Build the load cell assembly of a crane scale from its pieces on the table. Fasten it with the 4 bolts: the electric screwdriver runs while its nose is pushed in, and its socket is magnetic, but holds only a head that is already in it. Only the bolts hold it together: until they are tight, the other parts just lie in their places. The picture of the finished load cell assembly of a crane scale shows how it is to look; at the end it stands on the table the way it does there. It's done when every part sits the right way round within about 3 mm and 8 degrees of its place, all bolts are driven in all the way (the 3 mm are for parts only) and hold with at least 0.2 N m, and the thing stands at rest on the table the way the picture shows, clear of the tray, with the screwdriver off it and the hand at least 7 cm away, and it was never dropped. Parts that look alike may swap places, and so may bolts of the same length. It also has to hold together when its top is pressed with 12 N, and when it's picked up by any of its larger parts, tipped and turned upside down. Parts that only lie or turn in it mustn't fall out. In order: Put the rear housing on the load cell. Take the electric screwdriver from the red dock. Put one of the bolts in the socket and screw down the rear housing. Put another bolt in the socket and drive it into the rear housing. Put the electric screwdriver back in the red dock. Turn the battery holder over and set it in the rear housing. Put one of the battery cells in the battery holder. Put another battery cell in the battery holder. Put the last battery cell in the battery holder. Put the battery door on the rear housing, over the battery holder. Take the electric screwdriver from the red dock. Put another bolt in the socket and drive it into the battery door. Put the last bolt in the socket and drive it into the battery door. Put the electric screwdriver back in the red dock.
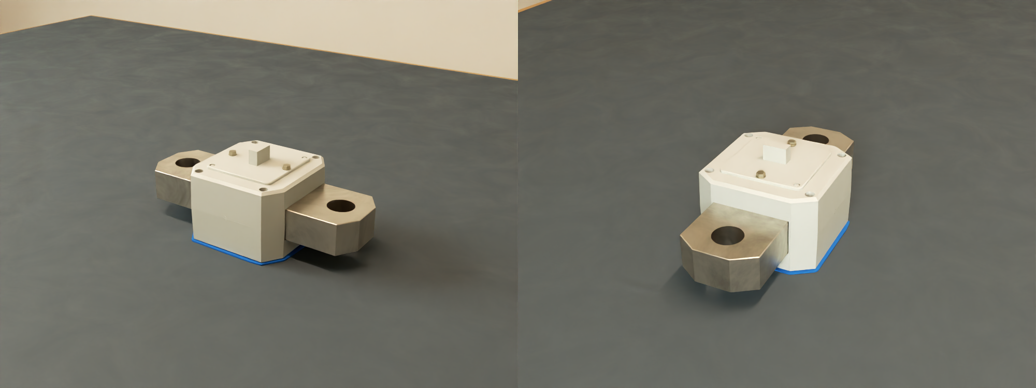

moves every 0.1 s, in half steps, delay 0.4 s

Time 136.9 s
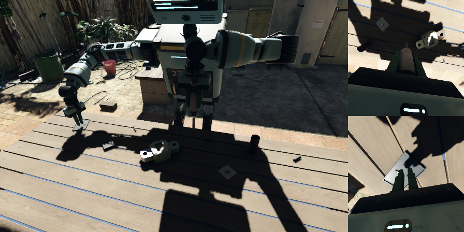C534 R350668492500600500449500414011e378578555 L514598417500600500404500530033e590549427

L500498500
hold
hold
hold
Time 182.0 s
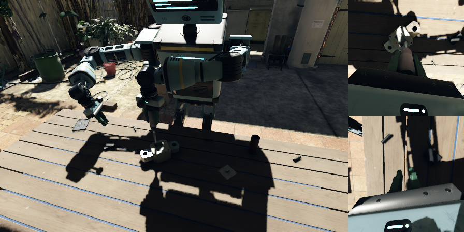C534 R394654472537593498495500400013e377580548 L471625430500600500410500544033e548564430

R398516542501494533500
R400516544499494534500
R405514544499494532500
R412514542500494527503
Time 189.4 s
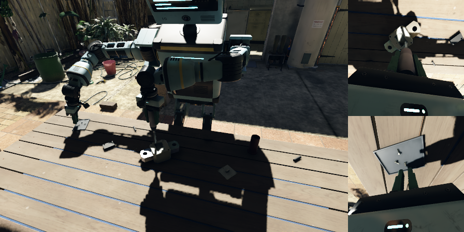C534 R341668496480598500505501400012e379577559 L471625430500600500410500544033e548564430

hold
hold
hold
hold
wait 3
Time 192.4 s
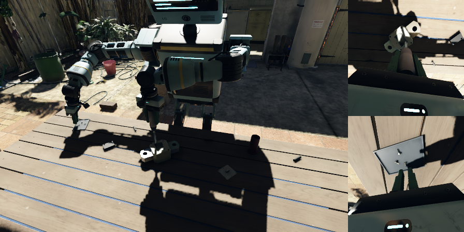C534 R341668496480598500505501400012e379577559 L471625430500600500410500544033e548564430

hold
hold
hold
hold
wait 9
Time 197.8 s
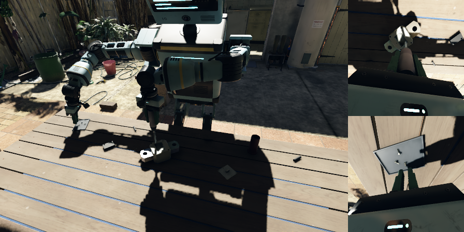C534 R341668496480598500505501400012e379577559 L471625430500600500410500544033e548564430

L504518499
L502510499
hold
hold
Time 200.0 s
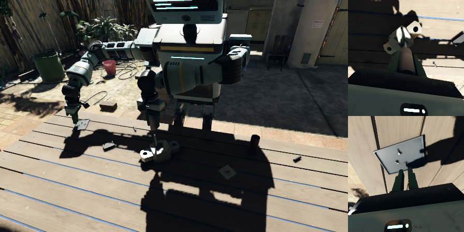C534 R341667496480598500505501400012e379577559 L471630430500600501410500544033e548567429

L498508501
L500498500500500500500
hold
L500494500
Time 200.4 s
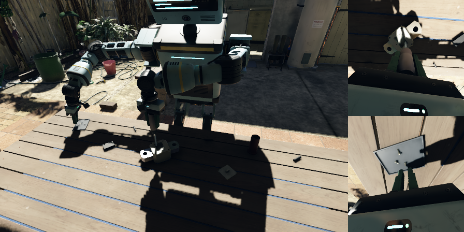C534 R341667496480598500505501400012e379577559 L471630430501600500410500544033e547567430

hold
hold
hold
hold
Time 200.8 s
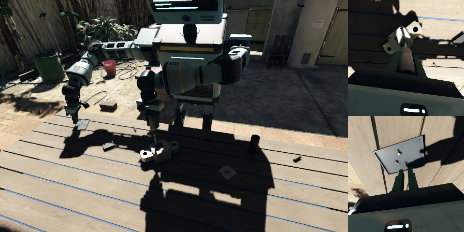C534 R341668496480598500506501400012e378577559 L471630430501600500410500544033e547567430

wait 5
L500498500501500502500
L498500501
hold
L498500501
L500502500
L500504500
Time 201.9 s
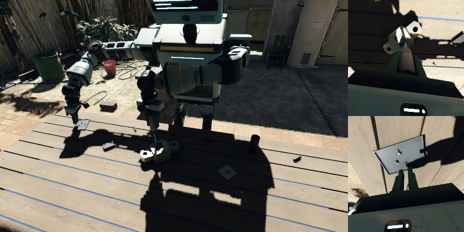C534 R341668496480598500505501400012e379577559 L471630430500600501410500544033e547567430

L500506500
L500506500
hold
hold
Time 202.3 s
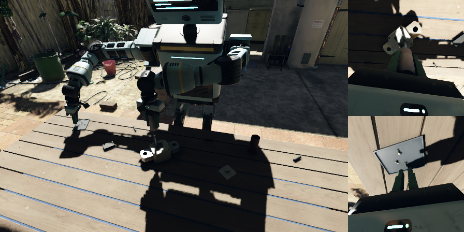C534 R341668496480598500505501400012e379577559 L471631430500600501410500544033e547567430

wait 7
L500506500
L500508500
L500508500
L500508500
hold
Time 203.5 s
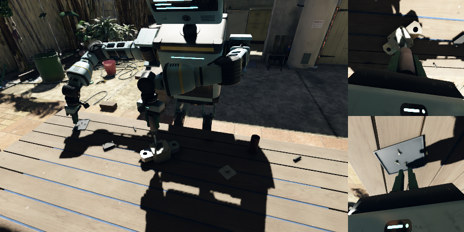C534 R341668496480598500505501400012e379577559 L471631430500600501410500544033e547567430

L498508501
L498510501
hold
L500508500
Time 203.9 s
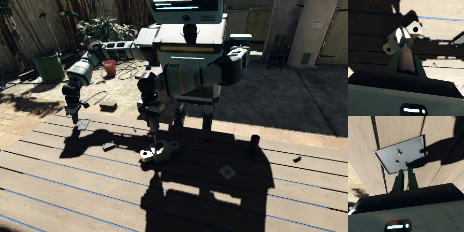C534 R341667496480598499505501400012e379577559 L471632430500600501410500544033e547568429

L500508500
hold
L500510500
hold
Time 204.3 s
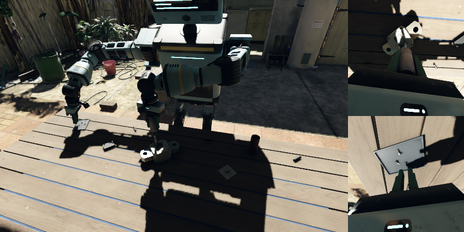C534 R341667496480598499505501400012e379577559 L471632430501600500410500544033e547568430

hold
hold
L500510500
hold
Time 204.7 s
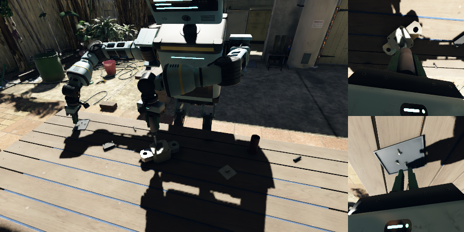C534 R341667496480598499505501400012e379577559 L471632430500600500410500544033e547568430

hold
hold
L498510501
hold
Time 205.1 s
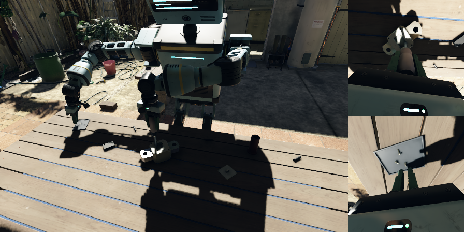C534 R341667496480598499505501400012e379577559 L471632430500600500410500544033e547568429

hold
hold
L500510500
hold
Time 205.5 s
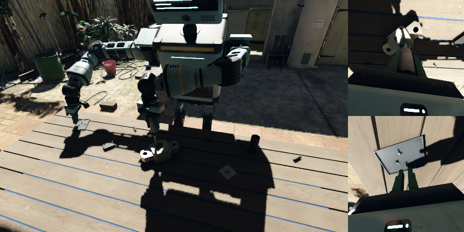C534 R341667496480598499505501400012e379577559 L471633430500600500410500544033e547568430

hold
hold
hold
L500510500
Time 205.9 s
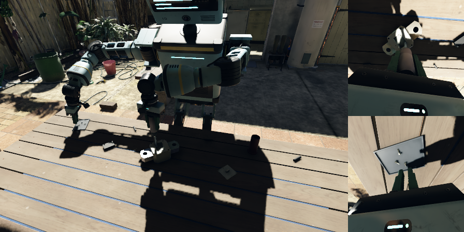C534 R341667496480598499505501400012e379577559 L471633430500600500410500544033e547568430

hold
hold
hold
L500510500
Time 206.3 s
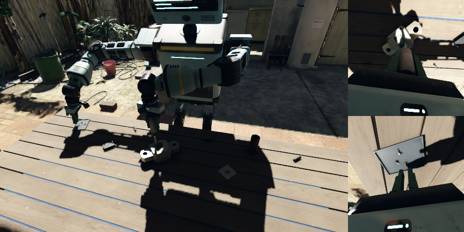C534 R341667496480598499505501400012e379577559 L471633430500600500410500544033e547568430

hold
hold
L500510500
hold
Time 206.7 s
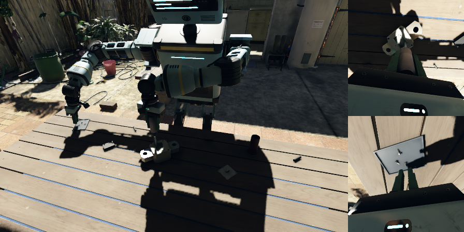C534 R341667496480598499505501400012e379577559 L471633430500600500410500544033e547569429

hold
L498510501
hold
hold
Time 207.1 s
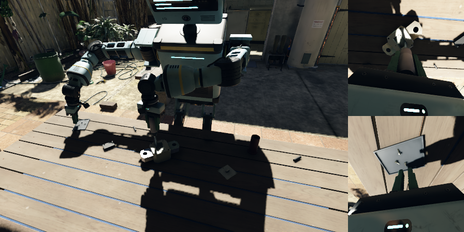C534 R341667496480598499505501400012e379577559 L471633430500600500410500544033e547569429

L500510500
hold
hold
Le505556496
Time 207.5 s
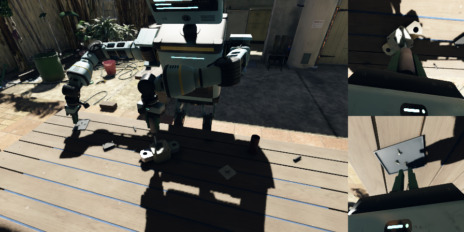C534 R341667496480598499505501400012e379577559 L471633430500600500410500544033e547569430

hold
hold
hold
hold
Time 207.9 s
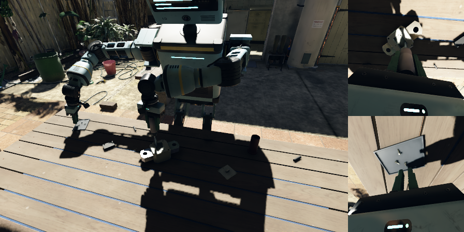C534 R341667496480598499505501400012e379577559 L471633430500600500410500544033e547569429

hold
hold
hold
hold
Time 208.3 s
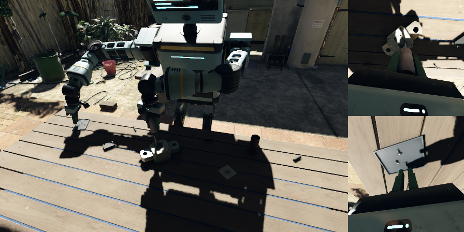C534 R341667496480598499505501400012e378577559 L471633430500600500410500544033e548575429

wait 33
L498504501
L498494501
L498478501
L498458501
L513432496
L539424491499496502500
L563428482500492500500
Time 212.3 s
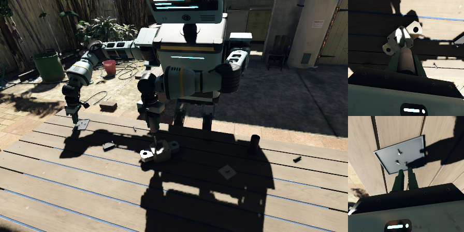C534 R341667496480598500505501400012e379577559 L471632430500600500410500544033e548574429

L580442475502490499500
L591452469500490500500
L595456468500490500500
L593458469502488499500
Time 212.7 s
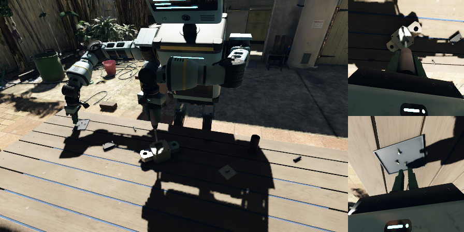C534 R341668496480598499505501400012e379577559 L474620429499600500410499543033e552568428

L591456469501488498500
L580460475499490498500
L563466480500494500500
L540476486500496500500
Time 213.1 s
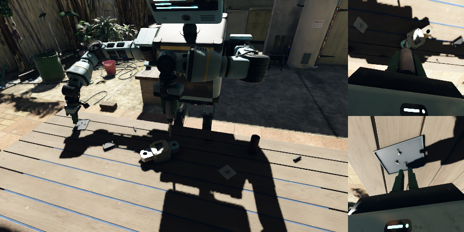C534 R341667496480598499506501400012e379577559 L496608422499600500406499535033e575562423

L517490495
L504498499
hold
hold
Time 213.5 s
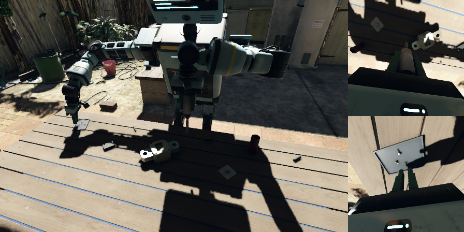C534 R341667496480598499505501400012e379577559 L510600417499600500405499530033e586560424

hold
hold
hold
hold
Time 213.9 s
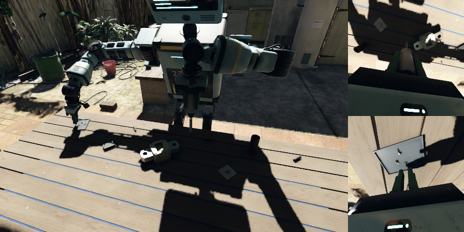C534 R341667496480598500505501400012e378577559 L513599416499600500404499529033e588559424

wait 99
R500504500
R499508498
R499512498500498500500
R500510500
R500508500
R500506500
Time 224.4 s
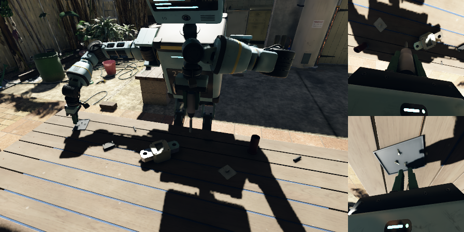C534 R341668496480598500505501400012e378577559 L513599416499600500404499529033e588559424

R500506500
R500506500
R500508500
R500506500
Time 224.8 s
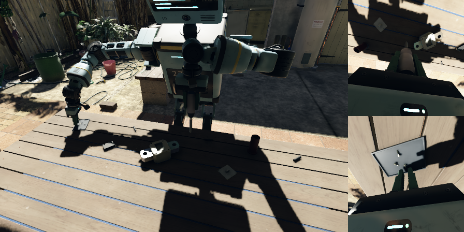C534 R341670495480598499506501400012e378578558 L513599416499600500404499529033e588559424

R499506498
R500506500
R501506502
R500500500
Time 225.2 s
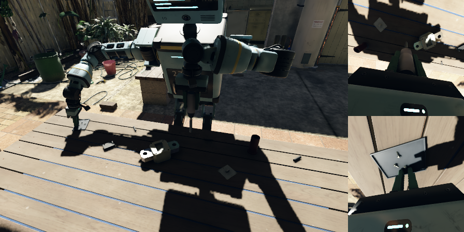C534 R341672496480598499506501400012e378578558 L513599416499600500404499529033e588559424

hold
R500500500
hold
hold
hold
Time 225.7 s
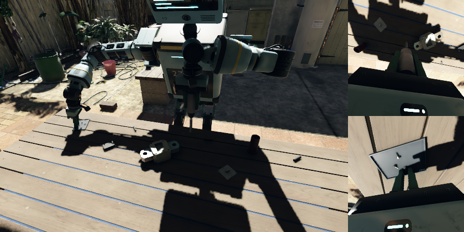C534 R341672495480598499506500400012e378579557 L513599416499600500404499529033e588559424

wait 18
R501500502500500500488
hold
hold
hold
hold
hold
hold
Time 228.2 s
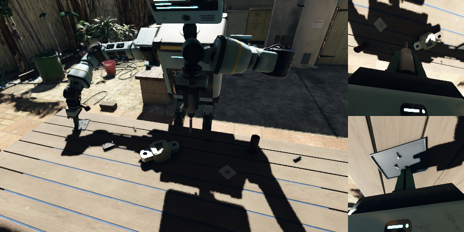C534 R341672495480598499506501400002e378579557 L513599416499600500404499529033e588559424

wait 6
R500492500500500500509
R500470500
R513452494499500498509
R546454478501502489509
R575466464503504480509
R590480457501506475500
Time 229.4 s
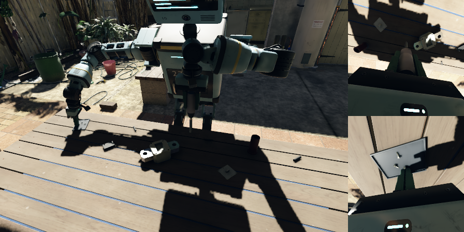C534 R341671496480598499506501400002e378579557 L513599416499600500404499529033e588559424

R596488458500506471509
R598492459501506468500
R600492458501506468500
R599490454499506469500
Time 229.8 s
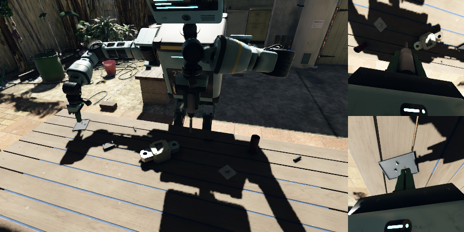C534 R352662490490599500504501400002e378577559 L513599416499600500404499529033e588559424

R599490454499506469500
R599490454499504469500
R599490454498504471500
R600488456498506471500e498510465
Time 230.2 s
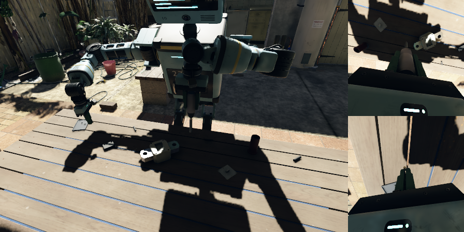C534 R374660481512599501500501400002e378579554 L513599416499600500404499529033e588559424

R600486456497506470500
R597486455497506470500
R597488455497506470500
R597488455497506470500
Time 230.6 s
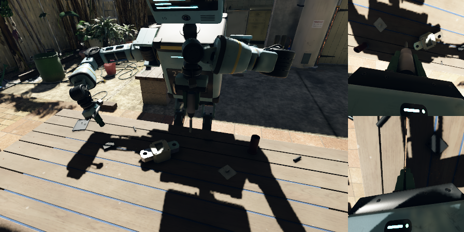C534 R396658471534594499496500400002e377583547 L513599416499600500404499529033e588559424

R599488453497506470500
R599488453496506472500
R599486453495506470500
R597488455495506470500e513526459
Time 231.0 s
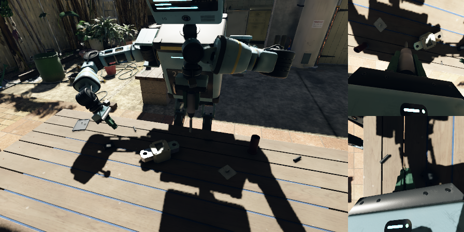C534 R418655461554584496491500400002e377586538 L513599416499600500404499529033e588560424

R595490454494508471500
R596488451494506471500
R597488453495506470500
R596486451494506471500
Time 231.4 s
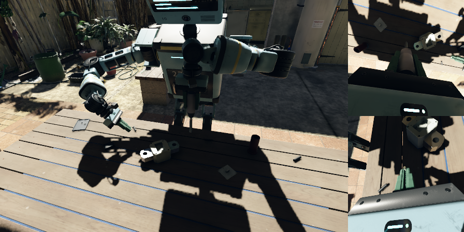C534 R442652450573568491487501401002e380594526 L513599416499600500404499529033e588559424

R598486449494506471500
R594486452494508471500e539544453
R591486455494508473500
R592484457494506473500
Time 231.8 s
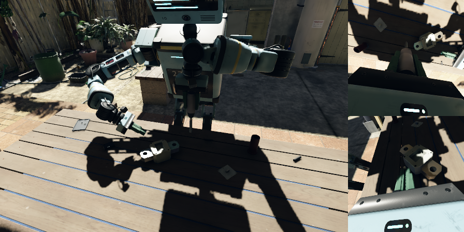C534 R463649439586549485483500402002e386603516 L513599416499600500404499529033e588559424

R592486457492506471500
R592484452492506471500
R590484453492506471500
R589482455492506473500
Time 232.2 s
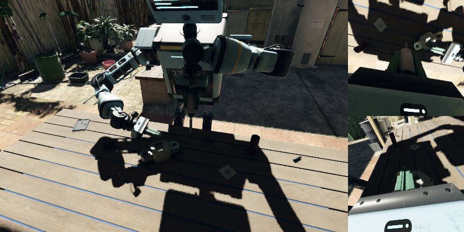C534 R482646430593532480479500402002e392611508 L513599416499600500404499529033e588559424

R580480460493506477500
R561472472496504487500
R537470485498504494500
R517482493499502498500
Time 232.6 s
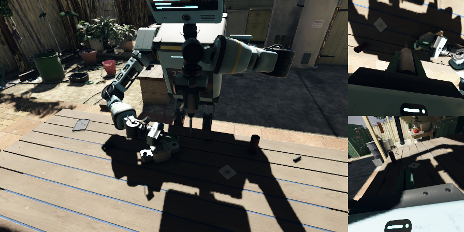C534 R502642420596509475475500403002e407624500 L513599416499600500404499529033e588559424

hold
hold
hold
hold
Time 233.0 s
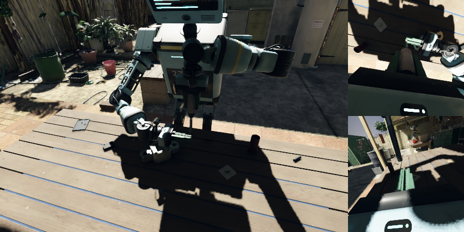C534 R513636415596500472472500404002e418629495 L513599416499600500404499529033e588559424

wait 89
R501494502
R504486505
R504484507
R504488505
R502488499
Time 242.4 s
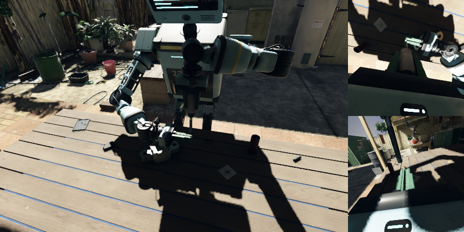C534 R513636414596500472472500404002e419629494 L513599416499600500404499529033e588559424

R499486498
R500486500500500500509
R500490500499500498509
R498496501
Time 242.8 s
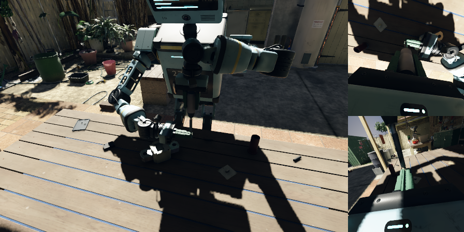C534 R514633415596500472472500404002e417628494 L513599416499600500404499529033e588559424

R496498501
R497498503
R495498506
R495498506
